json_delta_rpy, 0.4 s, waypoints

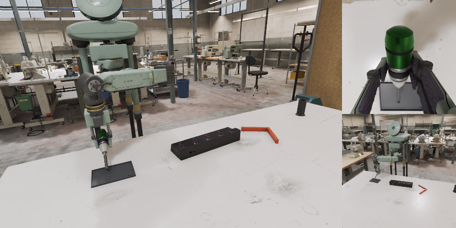R 641 -126 73, -13 1 -99, 5 100 1, 37. Base. Camera 1391 -131 429, -87 36 -34, 40 92 -6

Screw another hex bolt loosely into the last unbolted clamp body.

{"arm": {"position": {"x": 6.1, "y": 8.1, "z": -0.1}, "rotation": {"roll": -9.7, "pitch": 1.4, "yaw": 0.8}, "grip": 0.17}, "base": {"forward": 0.2, "left": 0.1, "turn_left": 0.0}}
